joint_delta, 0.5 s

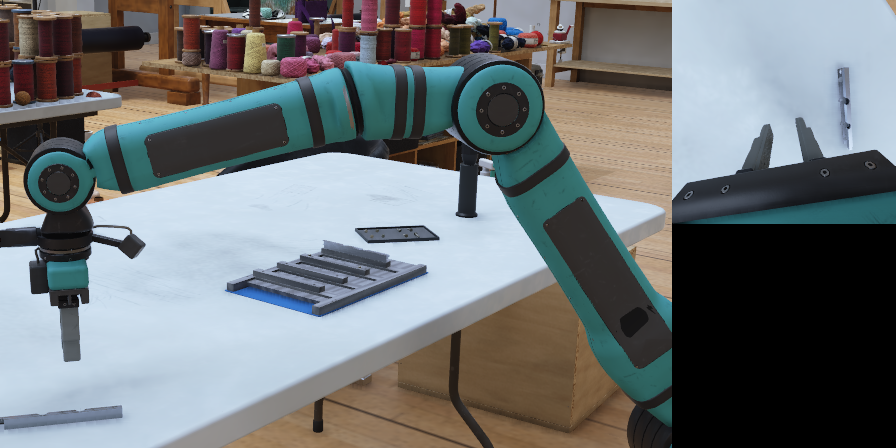R joints -44 29 75 0 76 -7, 695 600 59, -1 -1 -100, -77 64 0, 32. Base. Camera -322 1526 572, 54 -81 -25, -83 -56 2

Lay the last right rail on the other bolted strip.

R494510498499488496500 B500500500
